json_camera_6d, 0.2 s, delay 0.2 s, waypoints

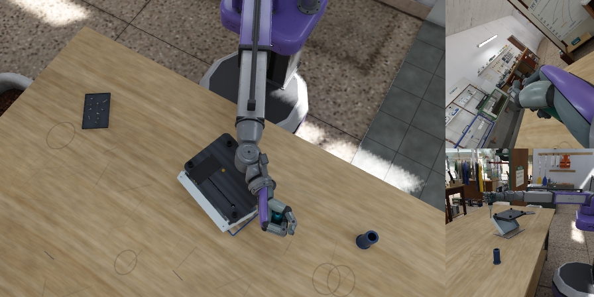R 182 196 944, 86 44 -26, -50 80 -33, 0, tips 38 65 101, 19 32 74, 5 29 74, -8 25 71, -22 30 73. Base. Camera 1300, -2 -39 -92
{"arm": {"position": [0.182, 0.196, 0.944], "rotation": [-0.060, -0.413, -0.909, -0.503, 0.799, -0.330], "gripper": 0.000, "thumb": [0.038, 0.065, 0.101], "index": [0.019, 0.032, 0.074], "middle": [0.005, 0.029, 0.074], "ring": [-0.008, 0.025, 0.071], "little": [-0.022, 0.030, 0.073]}, "base": [0.000, 0.000, 0.000]}

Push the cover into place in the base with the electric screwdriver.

{"arm": {"position": [0.092, 0.156, 0.942], "rotation": [-0.034, -0.421, -0.907, -0.583, 0.745, -0.324], "gripper": 0.000, "thumb": [0.034, 0.066, 0.102], "index": [0.019, 0.031, 0.070], "middle": [0.006, 0.030, 0.064], "ring": [-0.008, 0.027, 0.045], "little": [-0.018, 0.028, 0.048]}, "base": [0.000, 0.000, 0.000]}
